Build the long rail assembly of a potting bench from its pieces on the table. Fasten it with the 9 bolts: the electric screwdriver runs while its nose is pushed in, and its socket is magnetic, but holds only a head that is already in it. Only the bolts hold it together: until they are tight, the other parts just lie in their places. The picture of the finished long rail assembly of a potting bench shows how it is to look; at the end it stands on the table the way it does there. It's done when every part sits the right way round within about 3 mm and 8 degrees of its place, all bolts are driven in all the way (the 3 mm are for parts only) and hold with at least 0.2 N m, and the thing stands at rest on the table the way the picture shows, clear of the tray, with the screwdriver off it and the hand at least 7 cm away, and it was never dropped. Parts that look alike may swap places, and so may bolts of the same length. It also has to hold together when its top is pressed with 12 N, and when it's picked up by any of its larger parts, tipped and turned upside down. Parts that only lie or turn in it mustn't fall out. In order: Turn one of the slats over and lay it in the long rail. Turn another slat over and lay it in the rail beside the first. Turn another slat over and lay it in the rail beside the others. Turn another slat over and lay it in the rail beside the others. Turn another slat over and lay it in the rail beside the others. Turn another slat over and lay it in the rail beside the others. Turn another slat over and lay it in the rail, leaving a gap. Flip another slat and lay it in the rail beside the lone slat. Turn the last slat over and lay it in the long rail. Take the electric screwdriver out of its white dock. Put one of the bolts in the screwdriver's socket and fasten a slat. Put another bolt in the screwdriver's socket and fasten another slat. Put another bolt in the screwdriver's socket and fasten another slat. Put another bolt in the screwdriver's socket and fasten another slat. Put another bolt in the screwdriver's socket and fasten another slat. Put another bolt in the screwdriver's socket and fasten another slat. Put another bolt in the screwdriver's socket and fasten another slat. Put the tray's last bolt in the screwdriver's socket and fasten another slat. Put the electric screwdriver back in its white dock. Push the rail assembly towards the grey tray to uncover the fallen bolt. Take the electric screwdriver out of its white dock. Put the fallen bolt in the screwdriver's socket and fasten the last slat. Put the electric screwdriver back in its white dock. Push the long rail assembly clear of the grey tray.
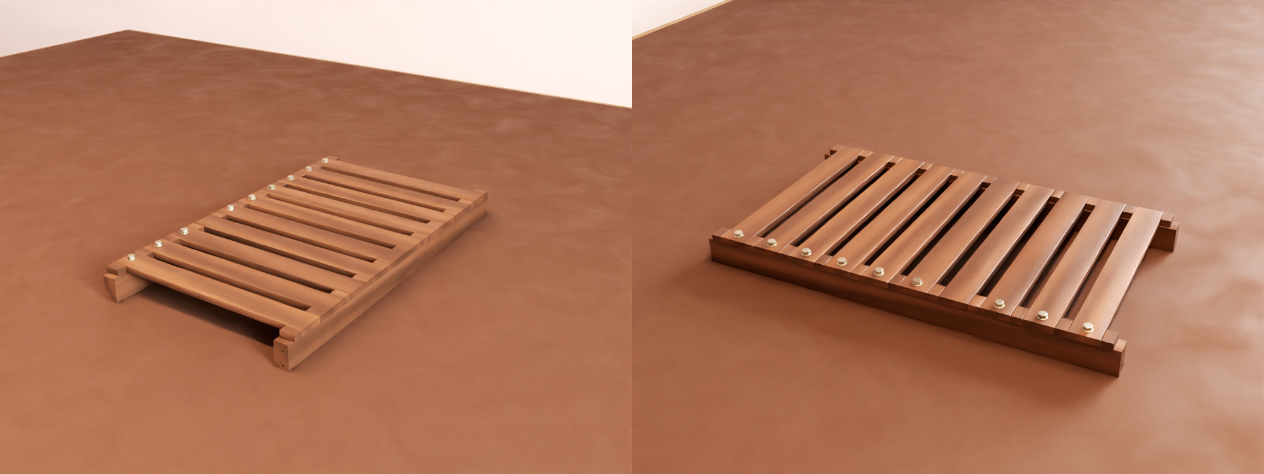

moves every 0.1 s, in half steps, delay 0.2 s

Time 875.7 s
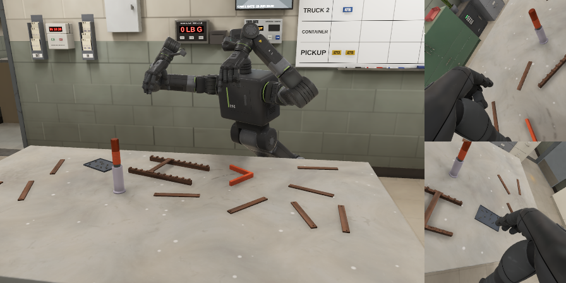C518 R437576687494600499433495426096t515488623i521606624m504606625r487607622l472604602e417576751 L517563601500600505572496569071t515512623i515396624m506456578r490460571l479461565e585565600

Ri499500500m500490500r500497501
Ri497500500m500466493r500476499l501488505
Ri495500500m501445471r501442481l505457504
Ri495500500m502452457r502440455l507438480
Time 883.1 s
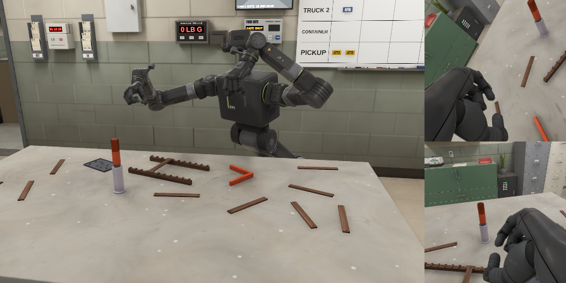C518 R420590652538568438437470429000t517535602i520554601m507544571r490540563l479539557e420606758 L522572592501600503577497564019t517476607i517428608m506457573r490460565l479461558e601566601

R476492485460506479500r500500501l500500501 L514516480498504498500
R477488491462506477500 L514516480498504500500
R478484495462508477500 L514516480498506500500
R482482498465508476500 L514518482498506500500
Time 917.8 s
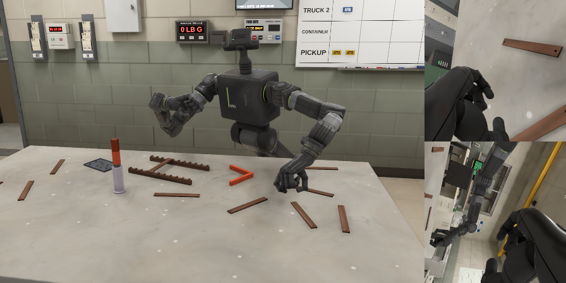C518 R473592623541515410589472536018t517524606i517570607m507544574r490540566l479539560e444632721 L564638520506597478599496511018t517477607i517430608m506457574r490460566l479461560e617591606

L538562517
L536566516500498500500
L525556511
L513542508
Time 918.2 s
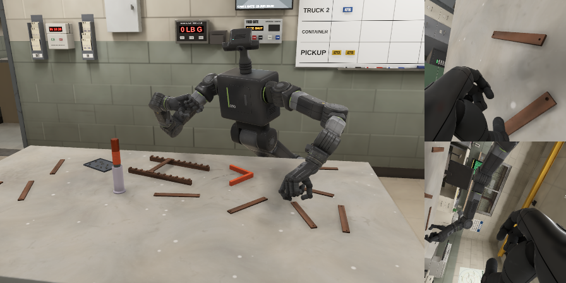C518 R473592623541515410589472536018t517524606i517570607m507544574r490540566l479539560e444632721 L570648522506597478599496511018t517477607i517430608m506457574r490460566l479461560e622593609

L504526502
L500512502
hold
hold
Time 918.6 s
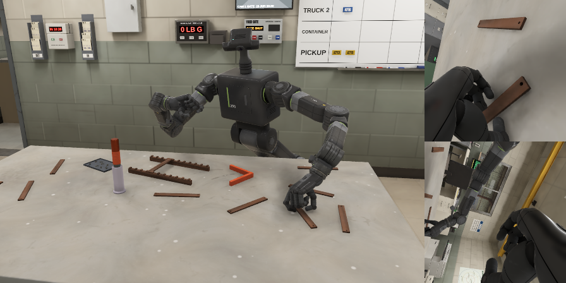C518 R473591623541515410589472536018t517524606i517570607m507544574r490540566l479539560e444632721 L573658523506597478599496512018t517477606i517430607m506457574r490460566l479461560e623595610

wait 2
Lt501499500i500499501
hold
Li500499502
L500502502500500498500t501497500i500502501
R500498502 Lt500498500i500501500
L502500502t500496499i500504499m500500498r500500498l500500498
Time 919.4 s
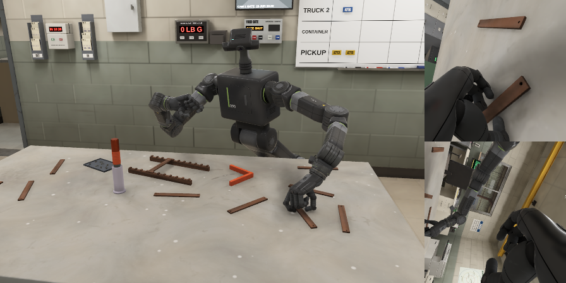C518 R473592623541515410589472536018t517524606i517570607m507544574r490540566l479539560e444632721 L573658523506597478599496512017t517476606i517430607m506457574r490460566l479461560e623595610

R502500500 Lt500494498i501506498m500500497r500500497l501500497
L502498502500502498500m500500497r500500497
Lt501495499i501504499m500500497r500500497l501499497
R500498502 Li500503500m500500497r500500497
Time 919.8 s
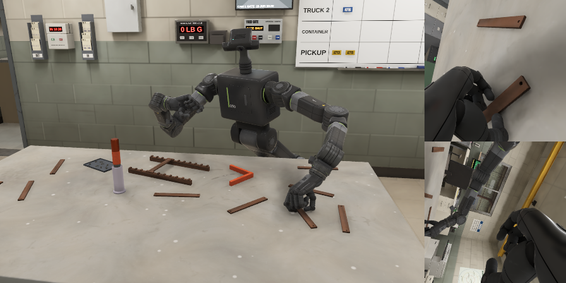C518 R473592622541515410589472536018t517524606i517570607m507544574r490540566l479539560e444632721 L574658522507597479599496512010t517471605i518435605m506457572r490460564l479461557e623595610

Lt500496500i500504500m500500497r500500497l500500498
R502498500 Lt500496499m500500497r500500497l500500498
Lt501494499i501505499m500500497l500500498
R500498498 Lt501494498i501506498m500500497r500499497l500499498
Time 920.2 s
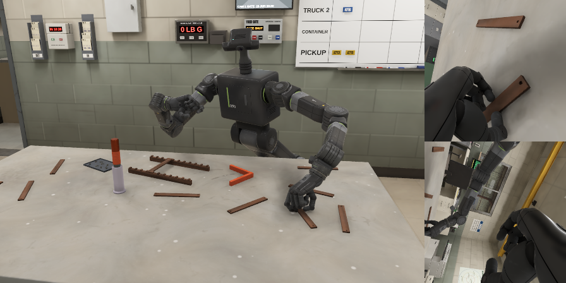C518 R473592622541515410589472536018t517524606i517570607m507544574r490540566l479539560e444632721 L574658523507597479599495511007t517469605i518436606m506457568r490460560l479460555e622595610

Lm500500497l500499498
R500498500 L500496502
R502498500 L500494502m500499498r499499499l500499499
R502500498 L500492502l500499499
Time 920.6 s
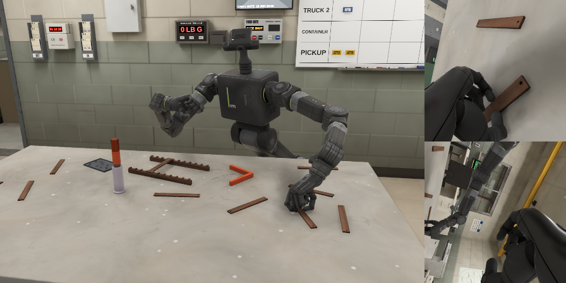C518 R473592622541515410589472536018t517524606i517570607m507544574r490540566l479539560e444632720 L574658523507597479599495511007t518469606i518437607m506457564r490459557l478459552e622595610

R500500498 L500490502500498500500i501506498m500499499r500499499
R500500498 L500484502t500493497r500498499
R502498498 L500470504i501507498
R502498498 L493452507504500500500e500482498
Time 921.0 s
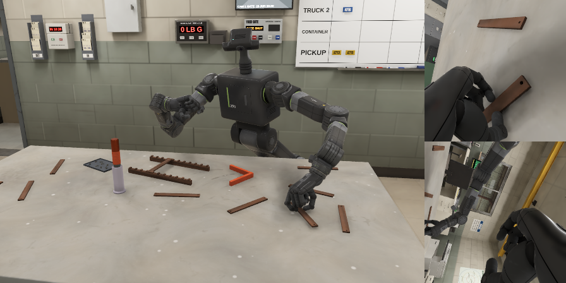C518 R473592621541515410589472536018t517524606i517570607m507544574r490540566l479539560e444632720 L574657522508597479599495512008t518469606i518437607m506455563r490458556l478458551e622595610

R502498498 L478434520514498502500i501507497
R502500496 L460426534522496503500
R502500496 L446436550530496503500
R502498496 L441448559536496502500
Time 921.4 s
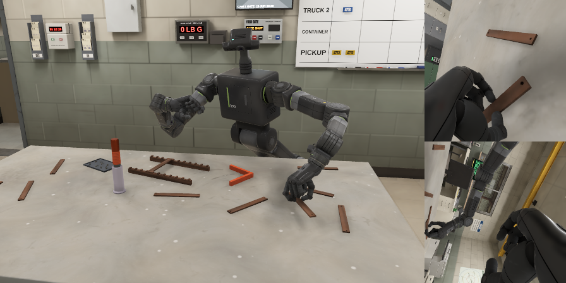C518 R474592620541515410589472536018t517524606i517570607m507544574r490540566l479539560e445632719 L571647525507599485599495512007t518469606i518437608m506455563r490457556l478458551e623592609

R503498494 L436454561538494502500
R503498494e494494497 L437456559538494504500
R502500496e490490503 L437458559538494504500
R502498498 L437456559538494504500
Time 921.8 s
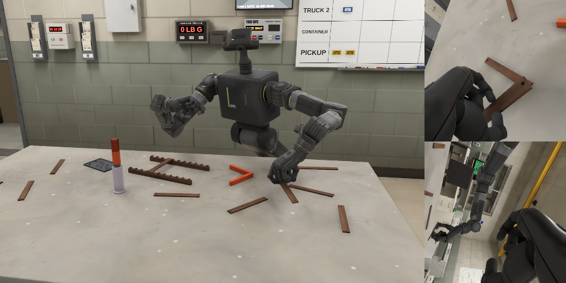C518 R474593618541515410589472536018t517524606i517570607m507544574r490540566l479539560e445632718 L558637538505599510599494515007t517469606i518437608m506455563r490457556l478458551e619590607

R502498498498500500500 L434456561538494504500
R502500498 L434458561538494504500e467494486
R502500498 L435458559536494504500
R502498498 L437458557536494504500
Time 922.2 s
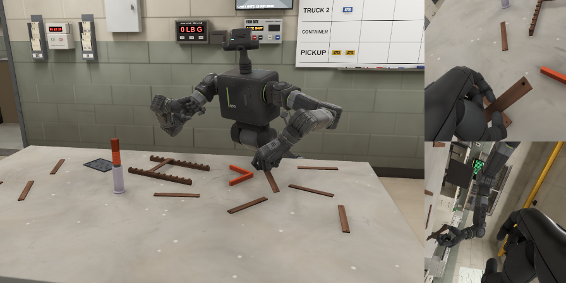C518 R475593617541514410589473536018t517524606i517570607m507544574r490540566l479539560e444630718 L544629552501593537598493517007t517469606i518437608m506455563r490457556l478458551e613589604

R502498496 L435458559538494504500
R502500496 L435460559538494504500
R502500498 L435460557538494504500
R502498498 L435460559538494504500e467502492
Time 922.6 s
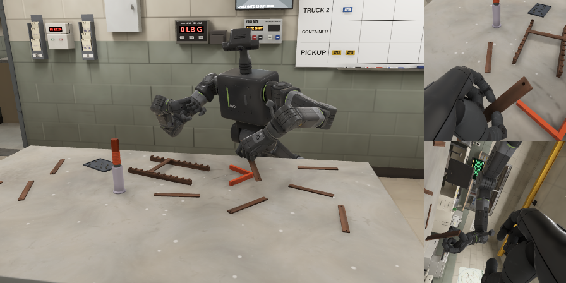C518 R475593616541514410589473536018t517524606i517570607m507544574r490540566l479539560e445630717 L531621566496580560598491519007t517469606i518437608m506455563r490457556l478458551e607589602

Re496494498 L435460559538494504500
R502498500 L436460561538494504500
L436462561538494504500
R502496500 L434458561538494504500e476506495
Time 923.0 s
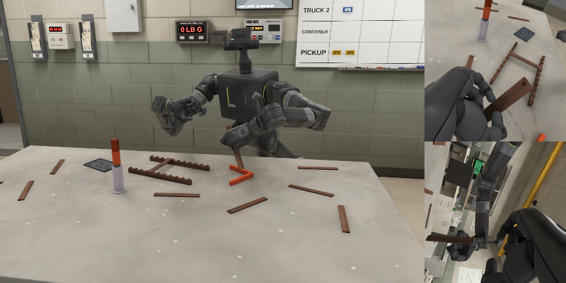C518 R476593615541514410589473536018t517524606i517570607m507544574r490540566l479539560e445630716 L517612579491561579597488520007t517469606i518437608m506455563r490457556l478458551e600590600

L437458559538494504500
L437460559536494504500
R502496502e496492502 L436460563538494504500
R502498500 L436460567538494504500
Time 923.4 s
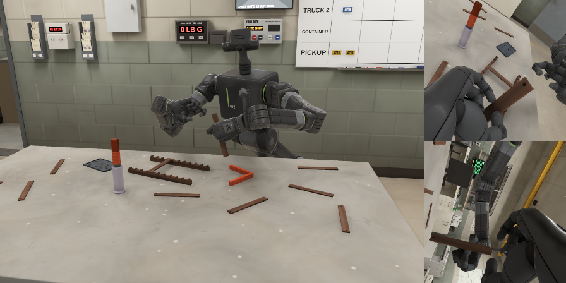C518 R476593614541514410589473536018t517524606i517570607m507544574r490540566l479539560e444630716 L503603593486537592597485520007t517468606i518437608m506455563r490457556l478458551e595592599

Re490488503 L436464565536492504500
R500500500 L438468563534494504500
R500498500 L452472549528494503500
R502498500 L468480534520496502500e481524504
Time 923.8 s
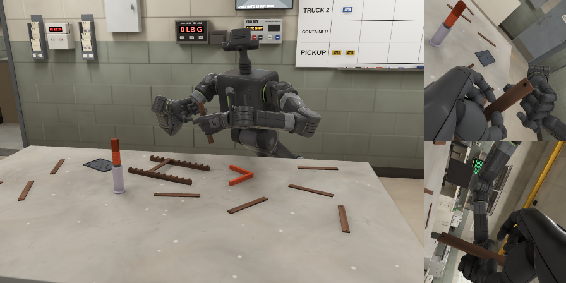C518 R476593614541514410589473536018t517524606i517570607m507544574r490540566l479539560e443629717 L489594607482511598596483520007t517468606i518437608m506455563r490457556l478458551e590595599

L486488516510498501500
L495496507
Li501507496
hold
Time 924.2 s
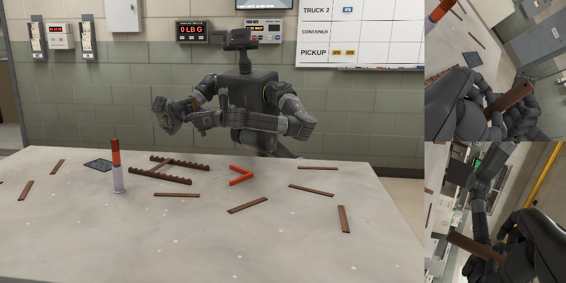C518 R476594613541514410589473536018t517524606i517570607m507544574r490540566l479539560e443628716 L483590613480499598596481520007t517468606i518437608m506455563r490457556l478458551e587599600

hold
Lt500493497
hold
hold
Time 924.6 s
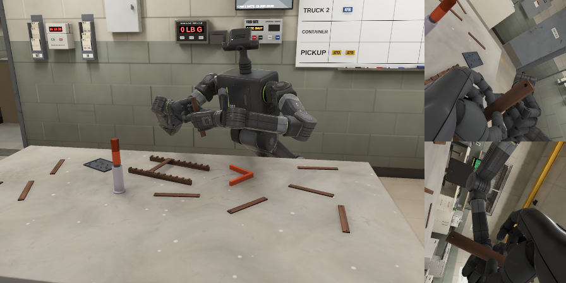C518 R476594613541514410589473536018t517524606i517570607m507544574r490540566l479539560e443628716 L483590613480499598596481520007t517469606i518437607m506455563r490457556l478458551e587599600

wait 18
R500498502
R502500496494502499500
R505500491488504499500
R510504485482506498500
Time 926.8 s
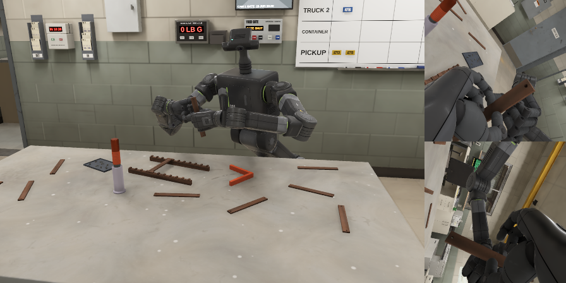C518 R476594613541514410589473536018t517524606i517570607m507544574r490540566l479539560e443628716 L483590613480499598596481520007t517469606i518437607m506455563r490457556l478458551e587599600

R510504481478506495500
R510504483482504496500
R506502487486504498500
R506500487492502499500
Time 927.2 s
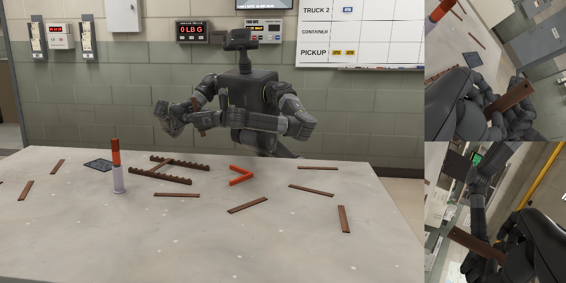C518 R478594610538503408590475536018t517524606i517570607m507544574r490540566l479539560e448632715 L483590613480499598596481520007t517469606i518437607m506455563r490457556l478458551e587599600

R506500485e504494486
R506496487
R503496492
R502498498
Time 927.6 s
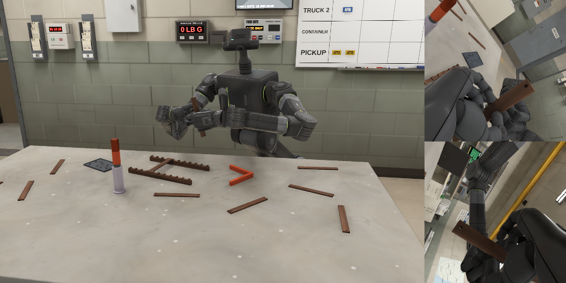C518 R479594606537497407590476536018t517524606i517570607m507544574r490540566l479539560e451634713 L483590613480499598596481520007t517469606i518437607m506455563r490457556l478458551e587599600

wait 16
Rt500501500
Rt500505500i500496501
hold
Ri500495500
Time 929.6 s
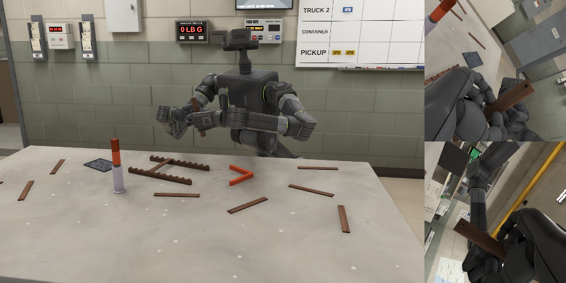C518 R480594605537497407590476536018t517524606i517570607m507544574r490540566l479539560e451633712 L483590613480499598596481520007t517469606i518437607m506455563r490457556l478458551e587599600

Ri501495500
Rt501501500i501495500
Rt501502500i501495500
Rt500503500i500500499
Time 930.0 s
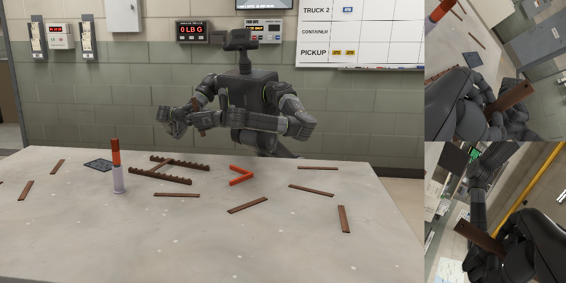C518 R480594605537497407590476536010t517529606i517565608m507544574r490540566l479539560e451633712 L483590613480499598596481520007t517469606i518437607m506455563r490457556l478458551e587599600

Rt500500499i500498498
Rt500502498i501495497m500500498r500501498l500500498
Rt500504498i501493498m500500497r500500497l501500497
Ri501495498m500500497
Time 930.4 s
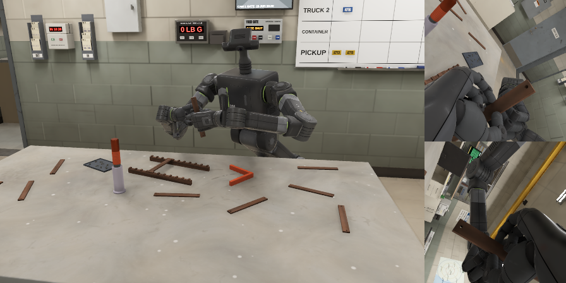C518 R480594605537497407590476536009t518529606i518563608m507544574r490540566l479539560e451633712 L483590613480499598596482520007t517469607i518437607m506455563r490457556l478458551e587599600

Rt500505498i501494498m500500497r500500497l501501497
Rm500500497r500500497
Rm500500497r500500497l500500498
Rm500500497r500500497l500500498
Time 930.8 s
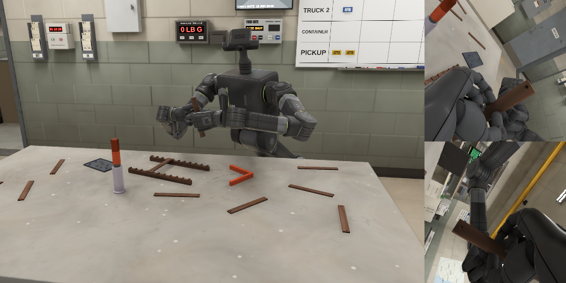C518 R480594605537497407590476536007t518530606i518561608m507544571r490540563l479539556e451633712 L483590613480499598596482520007t517469607i518437607m506455563r490457556l478458551e587599600

Rm500500497l500500498
Rm500500497r500501497l500501498
Rm500500497l500501498
Rm500500497
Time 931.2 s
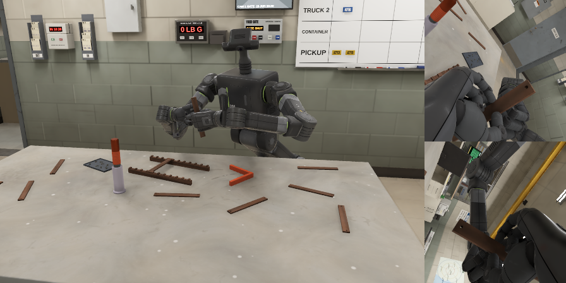C518 R480594605537497407590476536007t518531606i518562608m507544567r491540559l479540553e451633712 L483590613480499598596481520007t517469607i518437607m506455563r490457556l478458551e587599600

Rm500501498r499501499l500501499
hold
Rr499501499
Rr500502499
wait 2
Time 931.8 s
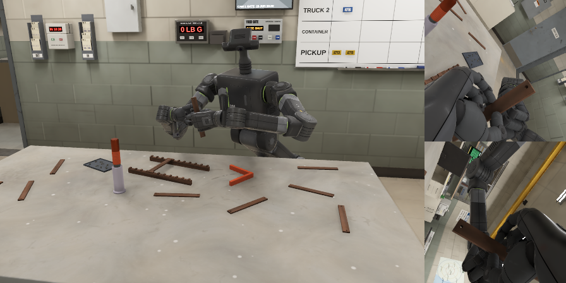C518 R480594605537497407590476536007t518531606i518562608m507545563r490542556l478541551e451633712 L483590613480499598596481520007t517469607i518437607m506455563r490457556l478458551e587599600

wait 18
Lt501493497
hold
hold
hold
hold
Li501506497
hold
hold
hold
hold
hold
hold
hold
hold
hold
hold
hold
Lt501494498i501505498
Lt500498499i500502499
Lt500501500i500499500
hold
Lt500503500i500498500
Lt500503500i500497500
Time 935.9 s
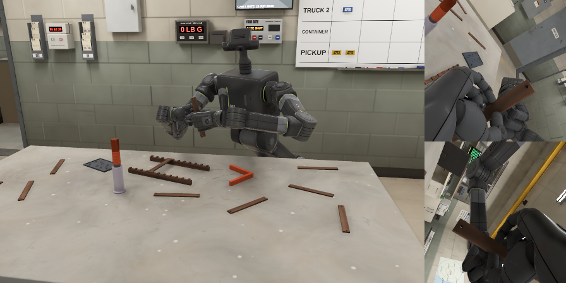C518 R480594605537497407590476536007t518531606i518562608m507545563r490543556l478541551e451633712 L483590613480499598596482520008t517469606i518437607m506455563r490457556l478458551e587599600

Lt500506500i499494500m500501505r500501502l500501501
Lm500501506r500502506l501502505
Lt500504500m500500506r500501504l500502504
Lm500500506r500503504l500500504
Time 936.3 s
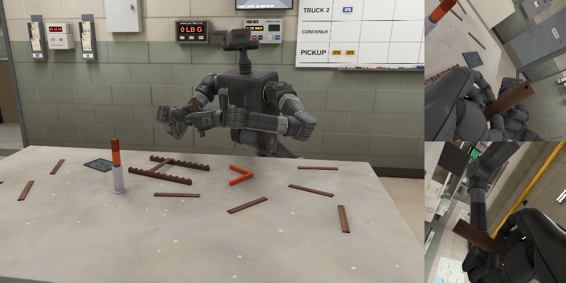C518 R480594605537497407590476536007t518531606i518562608m507545563r490543556l478541551e451633712 L483590613480499598596481520015t517474606i517432607m506456565r490458557l478459551e587599600

L500496500m500500505r500502504l500501504
R499496508 L504496486m500500504l501501504
R496496514 L507496471m500500502
R494498515 L511496461r500499502
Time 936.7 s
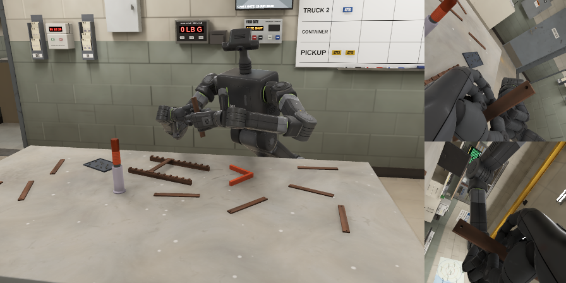C518 R480594605537497407590476536007t518531606i518562608m507545563r490543556l478541551e451633712 L483590613480499598596481520018t517476606i517430607m506456573r490461563l478461557e587599600

R494498515 L511498459e482508500
R494500513506502499500 L510504467496496496500
R494506513512506499500 L509512475493492489500
R492510517520510500500 L514516469488486482500
